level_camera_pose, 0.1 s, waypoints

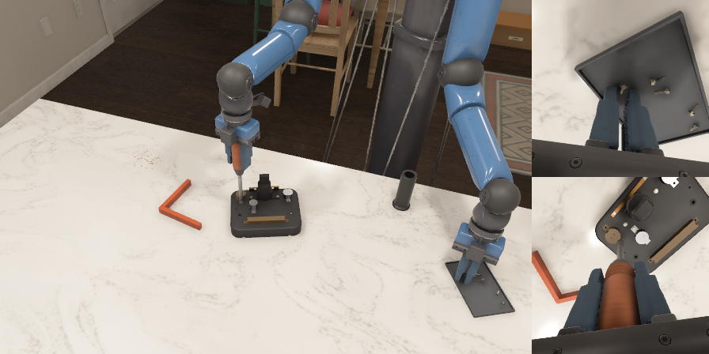R -68 735 864, 0 100 0, 83 0 -56, 32. L 458 896 638, -11 98 -19, 86 0 -51, 10. Base. Camera 1674, 0 68 74, 100 0 0
R483684466500600500583500444032 L615724409489598481586500449010 B500500500

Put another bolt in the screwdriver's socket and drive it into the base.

R483684466500600499583499444000 L615724410488597481586501450010 B501500499
